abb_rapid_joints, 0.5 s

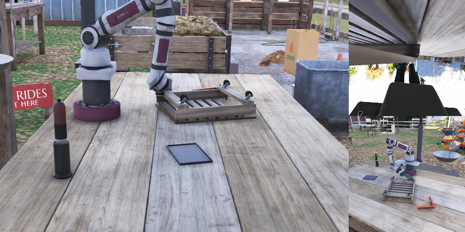R joints 26 54 135 49 79 -32, 241 121 81, 8 94 -33, -100 8 0, 8. Camera 271 -1607 475, 1 96 -28, 100 0 2
MoveAbsJ [25.6,53.6,135.4,49.1,79.4,-31.8], vmax, fine, tool0;
g_MoveTo 8.3;

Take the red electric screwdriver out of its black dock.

MoveAbsJ [28.7,43.3,137.5,41.3,79.9,-23.1], vmax, fine, tool0;
g_MoveTo 48.3;
